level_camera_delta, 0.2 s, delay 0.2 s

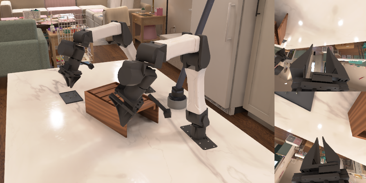R -330 551 1360, -41 90 -15, 83 30 -48, 14. L -38 486 883, -56 81 19, -32 -1 -95, 45. Camera 1443, 0 40 92, 100 0 0

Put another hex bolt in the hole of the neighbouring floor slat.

R467513586500485478500 L500500500500500500500
